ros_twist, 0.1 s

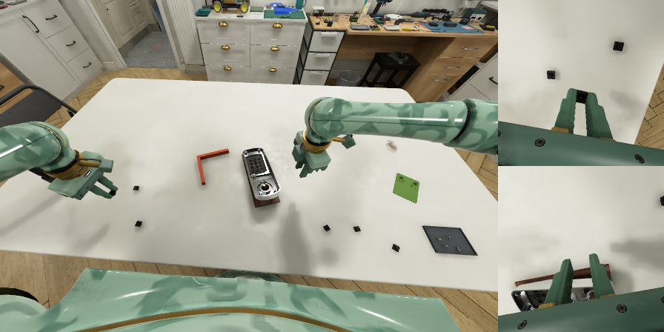R 457 -140 871, 1 0 -100, -96 -29 -1, 24. L 345 432 864, 0 0 -100, -99 14 0, 14. Base. Camera 158 5 1311, 57 4 -82, 7 -100 0

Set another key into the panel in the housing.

right_twist: {linear: {x: -0.080, y: -0.120, z: 0.005}, angular: {x: 0.00, y: 0.00, z: 0.00}}
right_gripper: {position: 0.024}
left_twist: {linear: {x: 0.058, y: -0.117, z: 0.013}, angular: {x: -0.02, y: 0.06, z: 0.13}}
left_gripper: {position: 0.010}
cmd_vel: {linear: {x: 0.000, y: 0.000}, angular: {z: 0.00}}
